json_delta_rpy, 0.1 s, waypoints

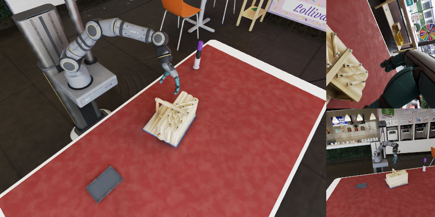R 593 202 295, 0 -36 -93, 100 1 0, 81, tips 12 -11 103, 17 88 104, 3 89 105. Base. Camera 996 -296 946, -41 46 -79, 74 67 1

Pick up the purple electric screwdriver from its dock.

{"arm": {"position": {"x": -45.2, "y": 45.0, "z": -3.1}, "rotation": {"roll": -13.4, "pitch": -0.3, "yaw": 11.8}, "thumb": {"thumb_x": 0.0, "thumb_y": 4.0, "thumb_z": 2.0}, "index": {"index_x": 0.0, "index_y": -2.0, "index_z": 1.0}, "middle": {"middle_x": 0.0, "middle_y": -4.0, "middle_z": 0.0}}, "base": {"forward": -0.1, "left": 0.0, "turn_left": 0.0}}
